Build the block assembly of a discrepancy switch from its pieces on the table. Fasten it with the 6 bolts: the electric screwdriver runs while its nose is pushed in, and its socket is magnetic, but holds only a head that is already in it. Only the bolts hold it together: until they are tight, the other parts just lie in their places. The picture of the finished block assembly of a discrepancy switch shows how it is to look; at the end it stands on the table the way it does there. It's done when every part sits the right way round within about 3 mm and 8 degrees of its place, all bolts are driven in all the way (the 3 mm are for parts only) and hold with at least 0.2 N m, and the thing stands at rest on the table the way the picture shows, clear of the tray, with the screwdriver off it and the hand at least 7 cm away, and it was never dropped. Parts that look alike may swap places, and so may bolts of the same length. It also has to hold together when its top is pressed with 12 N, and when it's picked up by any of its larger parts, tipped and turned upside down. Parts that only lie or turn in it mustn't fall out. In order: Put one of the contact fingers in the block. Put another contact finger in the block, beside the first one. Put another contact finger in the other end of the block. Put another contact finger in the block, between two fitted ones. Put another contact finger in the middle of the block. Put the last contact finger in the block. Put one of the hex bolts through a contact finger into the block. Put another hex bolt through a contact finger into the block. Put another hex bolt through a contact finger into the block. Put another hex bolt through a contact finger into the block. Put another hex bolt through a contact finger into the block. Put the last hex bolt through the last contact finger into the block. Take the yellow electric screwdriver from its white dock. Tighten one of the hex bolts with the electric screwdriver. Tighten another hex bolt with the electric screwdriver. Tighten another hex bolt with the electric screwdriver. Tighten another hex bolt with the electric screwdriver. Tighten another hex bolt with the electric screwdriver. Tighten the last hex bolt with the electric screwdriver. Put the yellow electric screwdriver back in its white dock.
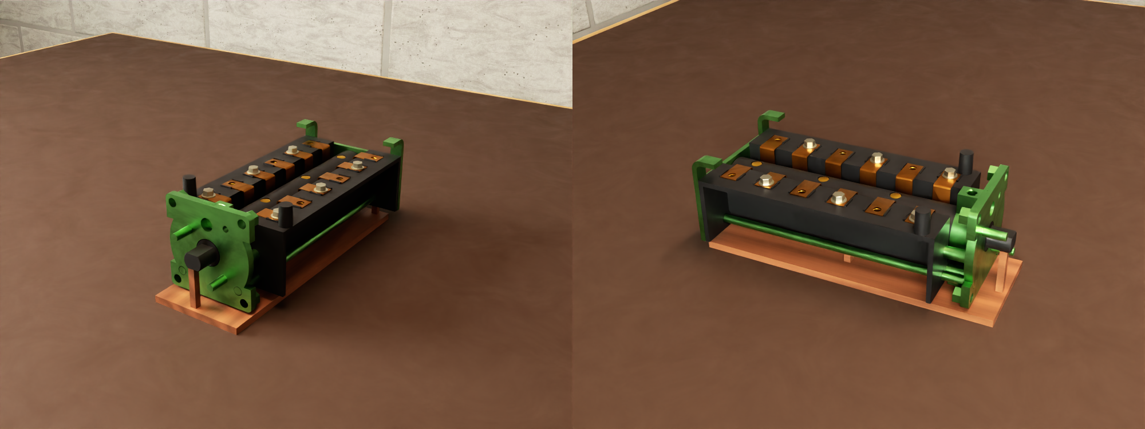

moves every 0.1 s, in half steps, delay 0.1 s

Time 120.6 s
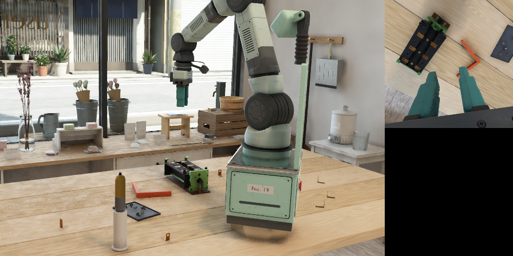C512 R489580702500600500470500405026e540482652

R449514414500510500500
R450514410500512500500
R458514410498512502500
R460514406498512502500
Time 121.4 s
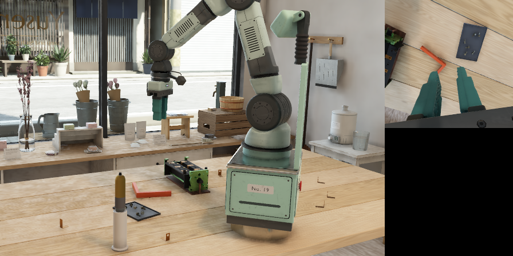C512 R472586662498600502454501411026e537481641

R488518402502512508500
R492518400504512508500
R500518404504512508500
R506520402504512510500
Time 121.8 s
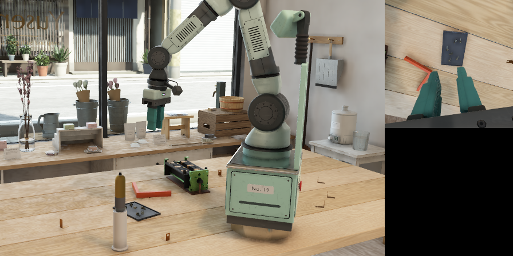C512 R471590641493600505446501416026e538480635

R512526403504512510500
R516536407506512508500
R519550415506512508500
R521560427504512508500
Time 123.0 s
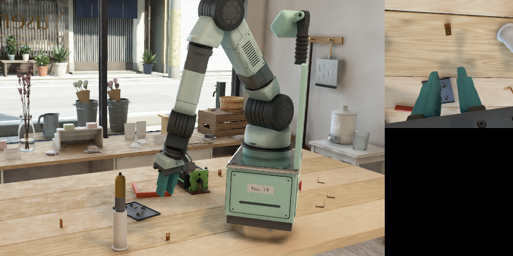C512 R482634599480595523426501432026e518500587

R515574471502504506500
R515568475502502502500
R513558479502502502500
R511548484
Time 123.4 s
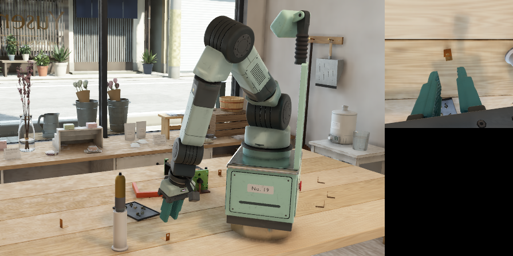C512 R486649594478594526424500434026e523518564

R508538490
R504528498
R500516500
hold
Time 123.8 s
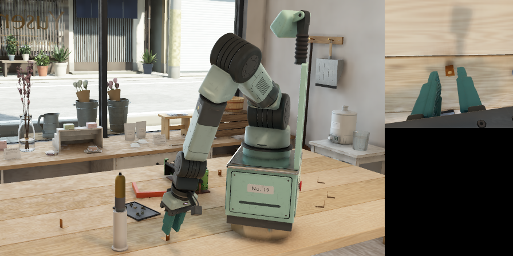C512 R487656593478594526424500434026e525526557

hold
hold
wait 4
R500500500500500500493e494498504
R502506498
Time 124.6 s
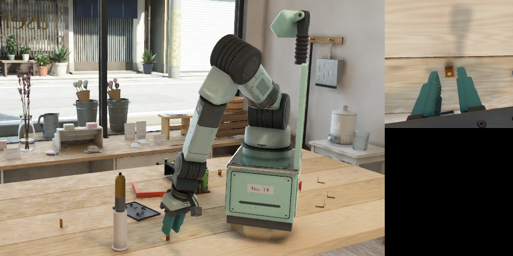C512 R487656593478594526425500434025e525526557

R502514498500502500500
R502518498
R500516498
R500512498498502498500
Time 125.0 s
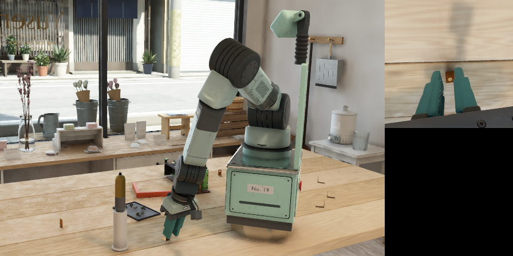C512 R487659592478594526424500435019e525529556

R500510498
R500510498
R500512500
R500510500
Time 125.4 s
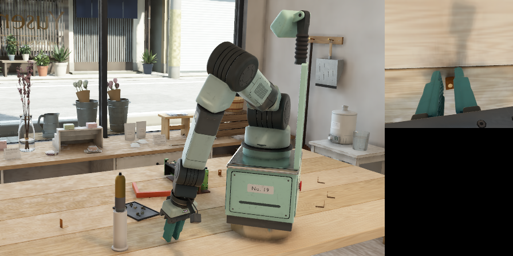C512 R487661592479594525423500436019e523531555

R500508500500502500500
hold
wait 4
R502500500500500500497
hold
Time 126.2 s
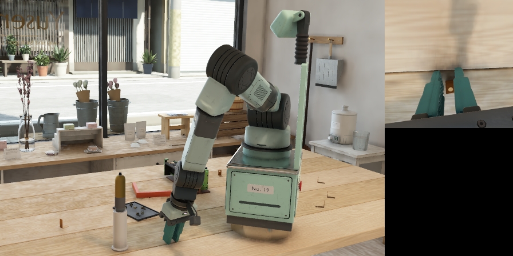C512 R487662592479594526423500436019e523532555

R500500500
hold
R500500500500500500497
R500500500
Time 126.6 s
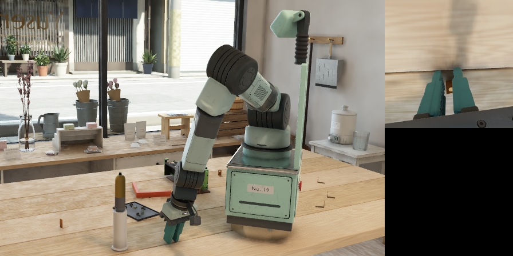C512 R487662592479594526423500436014e523532555

R500500500500500500497
hold
hold
hold
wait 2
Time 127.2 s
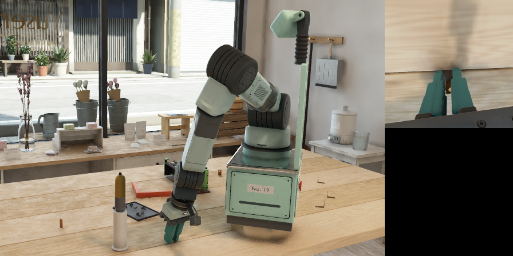C512 R487662592479594526423500436013e523532555

hold
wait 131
R500492502
R498478504
R488464512500498500500
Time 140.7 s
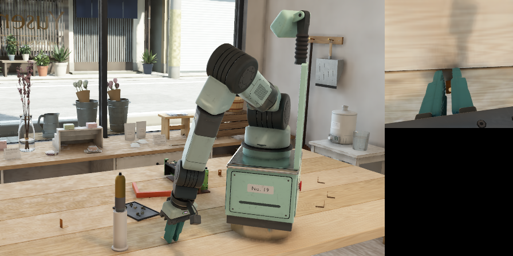C512 R487660592479594525423500436013e523530556

R477454525
R468442541498494498500
R462432554496488496500
R462432562496482494500
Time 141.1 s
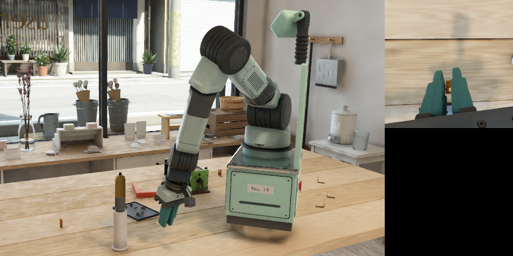C512 R481648600479595523426500432013e517516569

R463436572494478494500
R465446581494474492500e464442606
R463458588494470492500e461452618
R468470591494470492500
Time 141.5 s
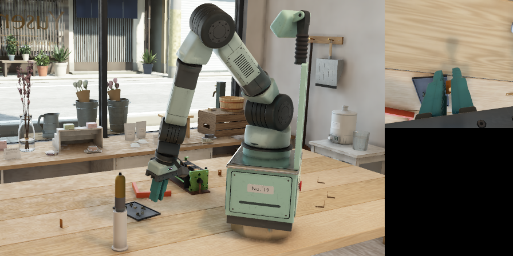C512 R473636617481597514441500420013e509503592

R472480599496470492500
R478490603498468492500
R482496603498468494500
R484496597496470490500
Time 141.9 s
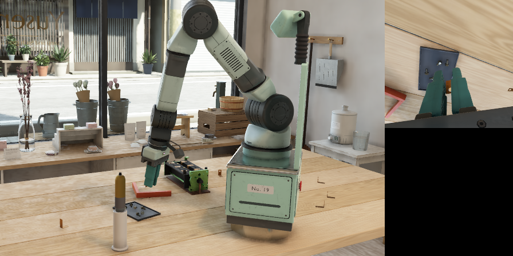C512 R467633639483598507461500408013e502501612

R491498584493474480500e462534508
R499498580493478472500
R503496588492476462500
R506492598492472456500
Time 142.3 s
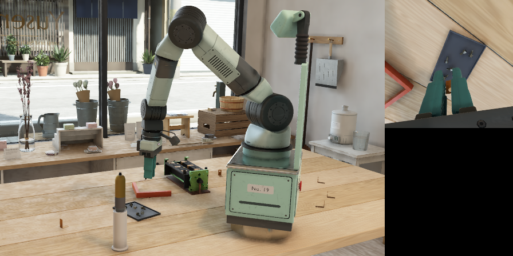C512 R466633657502600500479500402013e492510614

R514494608494468460500
R520498607497468470500
R522498607501468468497
R524496605502468458500e451584528
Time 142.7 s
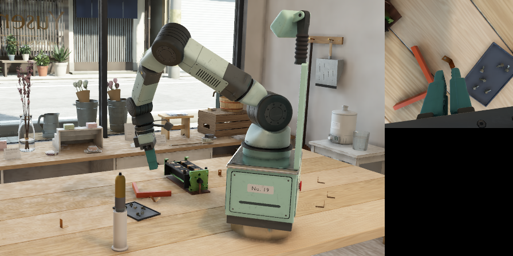C512 R470631681529596501503500400007e482523624

R492502460499512514497e515476485
hold
R490498454501512516500
hold
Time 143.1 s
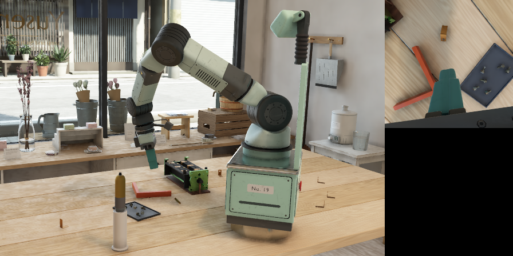C512 R469632676524597499498500400000e483520622

R498500498
hold
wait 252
R500490500
R500478498500500500526
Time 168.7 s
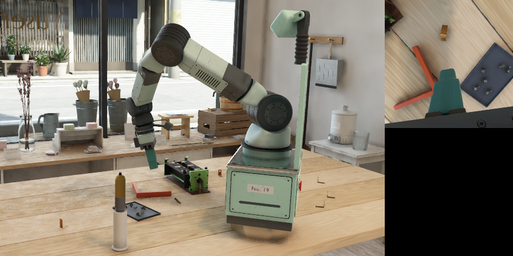C512 R469631676524597500498500400000e484520622

R510482500500502496500
R528500501500506488500
R540522502499512474500
R546540502496518458500
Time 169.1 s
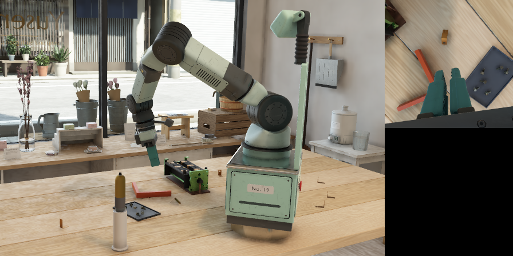C512 R473630676530595498495500400025e482523621

R546550500494520450500
R546554498492522448500
R542550496490522452500
R536544499490518458500e471608529
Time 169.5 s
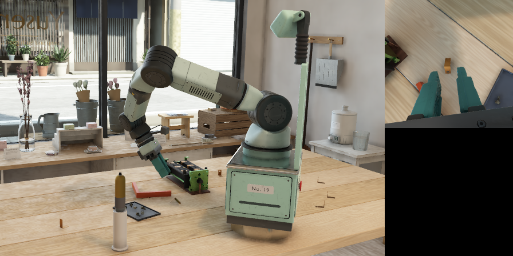C512 R483640676561578487480500402026e472546626

R530540499493514468500
R526538499495510480500
R516532499496504490500
R506528500
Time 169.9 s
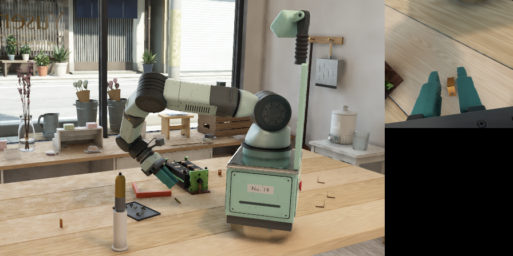C512 R489648676574564477471500404026e469560630

R500518500500500500500
hold
hold
R500500500
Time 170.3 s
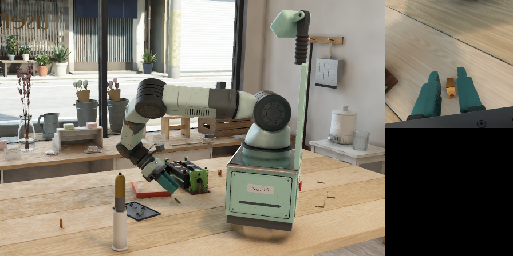C512 R489652676574563477471500404026e469562631

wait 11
R500502500500500500493
R502510500
R504516500
R504518500
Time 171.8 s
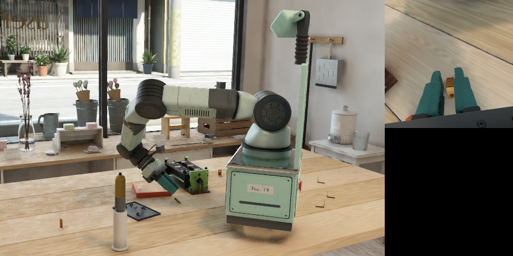C512 R490653676574563477471500404019e469564631

R504516500500502500500
R502514500
R502512500
R502510500
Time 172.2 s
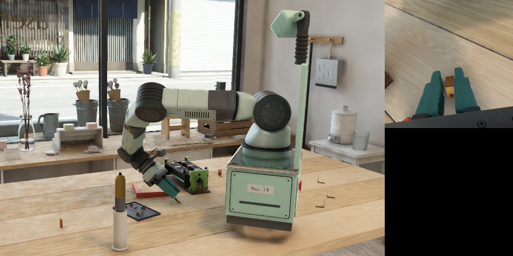C512 R490657675574563477470500405019e469566632

R502508500
hold
hold
hold
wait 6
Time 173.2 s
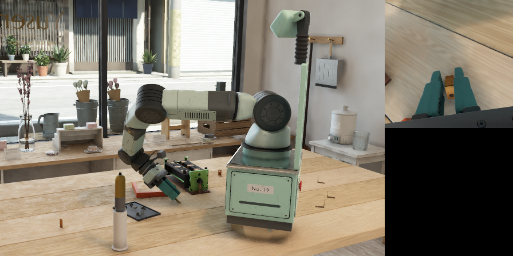C512 R490658675574563477470500405019e469567632

hold
R500500500500500500497
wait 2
R500500500500500500497
hold
R500500500500500500497
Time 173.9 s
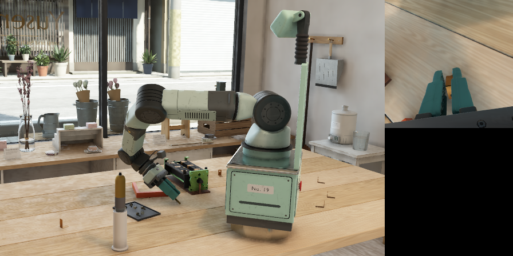C512 R490658675574563477470500405013e469567632

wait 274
R500496500
R502484502
R502468504500498502500
R500450510502494508500
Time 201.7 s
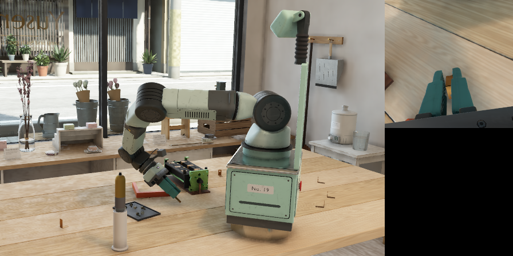C512 R491654676574563477470500405013e469564631

R503436516505488514500
R505422524505476528500
R507412532508466540500e532366459
R510414540506460544500
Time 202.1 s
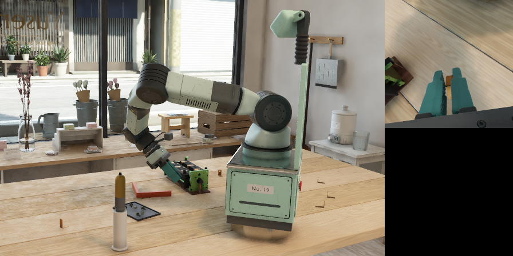C512 R492638681562578491486499401013e473543624

R512424554502458548500
R519454575498458548500
R526482593496458548500e562398600
R532502595492460544500
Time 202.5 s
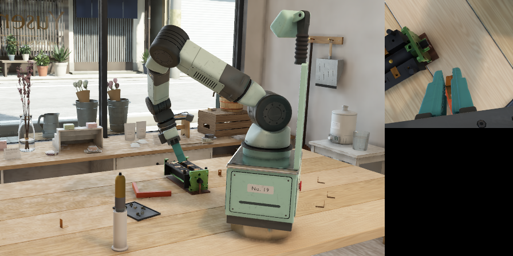C512 R496628696531595505518499402013e486516634

R533510587490464540500
R533520577491470536500
R527530563491476528500e571484625
R522534545493484516500
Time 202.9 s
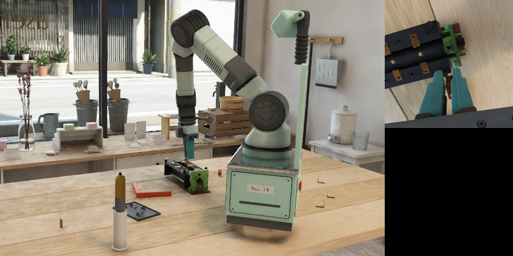C512 R502632713504600501540499408013e501508663

R517532531496490508500
R509530518
R504524508500500502500
hold
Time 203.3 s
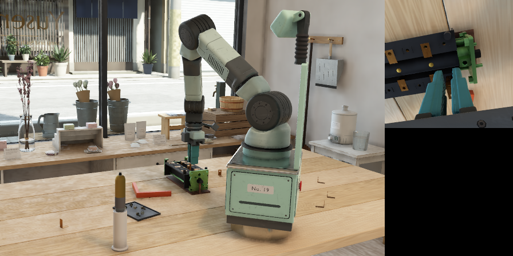C512 R505638717501600500544499410013e504511673

hold
R500500500
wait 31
R500502500
R500510500
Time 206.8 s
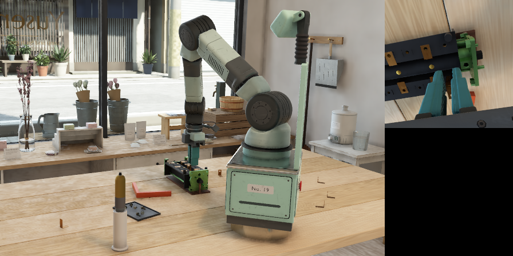C512 R505639717500600500543500410013e504511673

R500518500
R500522500
R500520502
R500518502
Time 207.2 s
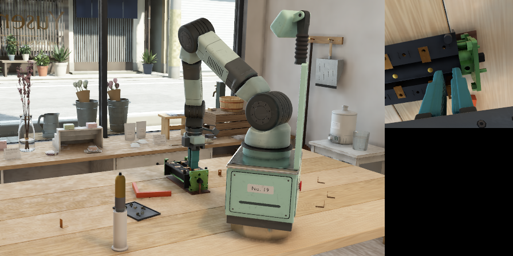C512 R505643717500600500543500410013e503514676

R500518500
R500516500
R500512500
R502508498
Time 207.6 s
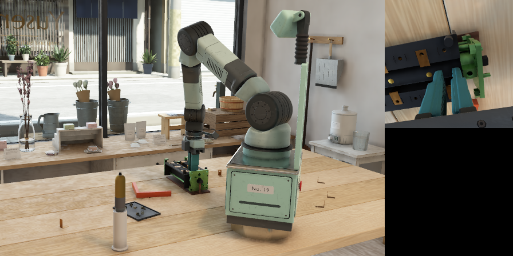C512 R505646717500600500543500410013e503516678

R502506498
R500504500
hold
hold
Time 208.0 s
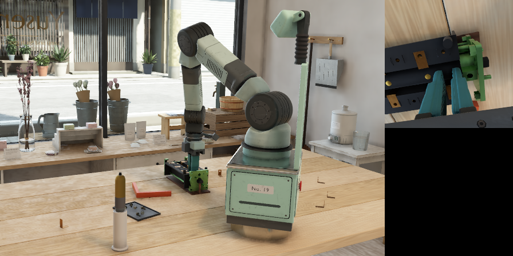C512 R505647717500600500543500410013e503517678

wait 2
R500500500500500502505
R500500500500500502503
R500500500500500500500
hold
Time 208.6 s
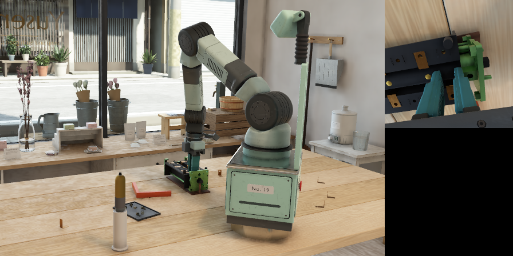C512 R505647717499600500543500410018e503516679

hold
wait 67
R500490498
R500476498500500500510
R512466506500502500500
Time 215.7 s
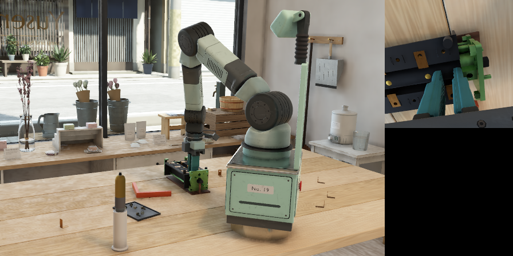C512 R505646717500600500543500410016e503515677

R531462519498504500500
R555466532496514498500e527486515
R578476541492530496500
R586486541488544496500
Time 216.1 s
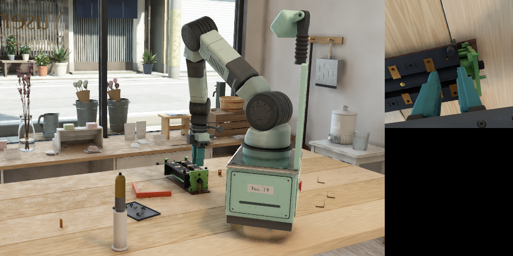C512 R514638722500600498536498407026e508512679

R583490533486556497500
R575494525484560499500
R569498519484562501500e530522547
R565500513484562501500
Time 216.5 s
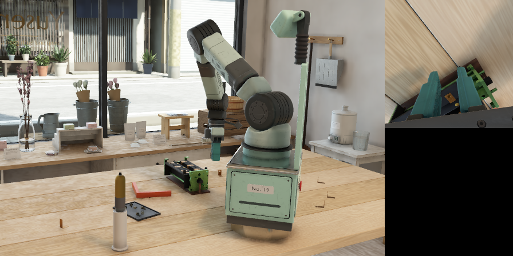C512 R531636729498599486495486401026e513517689

R560500510486560503500
R560500508488562504500
R558500508488562506500
R560500506490562508500
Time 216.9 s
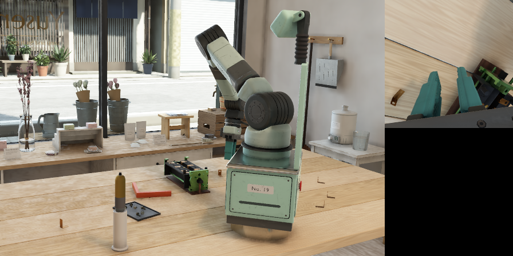C512 R544636731488597479452476416026e521520697

R560500504494562508500
R560500502496564508500
R560500500498564508500e563494522
R560500496502562508500
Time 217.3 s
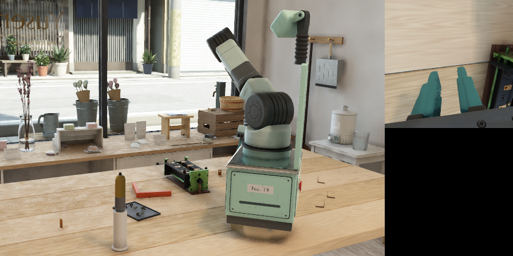C512 R557636732473595485420469448026e534521704

R558500496504562508500
R558502496506564506500
R556500494506564502500
R556500494506564500500
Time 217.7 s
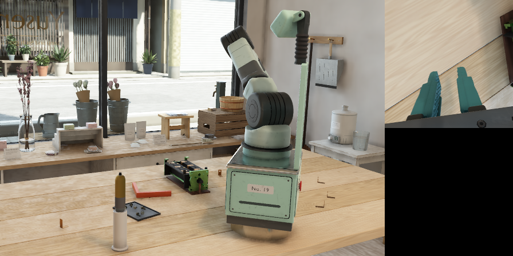C512 R570636731465594503407466489026e544519705

R556500494508564498500
R554500492508562496500
R554502490506562494500
R554502488504562492500
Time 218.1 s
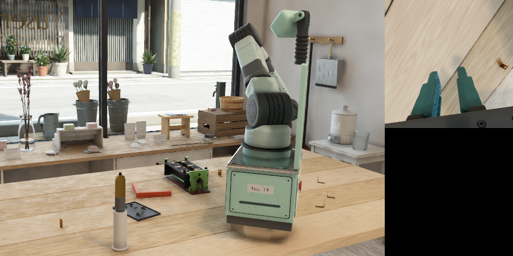C512 R582636729474594523411467532026e550516705

R556500488502562490500e494496496
R556500488500562488500
R557504486499562486500
R559504484497562486500
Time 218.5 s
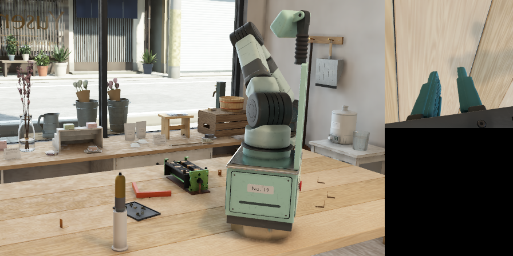C512 R594637726494595532433472569026e549516704

R559506482493564486500e488506502
R555508482491562486500
R553512482490562488500
R553514478488560488500e522502505
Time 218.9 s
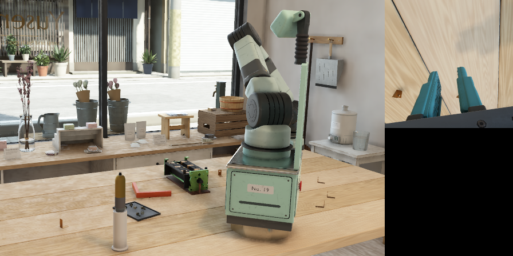C512 R606638722517595525470481593026e549517705

R549518476486556491500
R541518478488546492500
R530512487494530494500e530504505
R516506491498516498500e494518512
